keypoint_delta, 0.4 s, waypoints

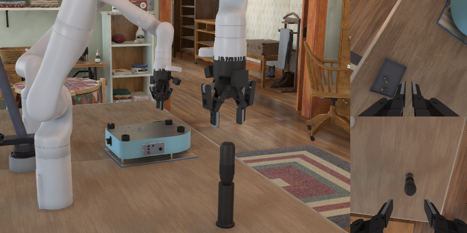R 127 286 1174, 0 100 0, 89 0 46, 62. L -59 460 2119, -5 98 -20, -63 -19 -75, 11. Camera 565, 0 24 97, 100 -1 0

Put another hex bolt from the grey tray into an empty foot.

R500500500 L516525528528510539518498548
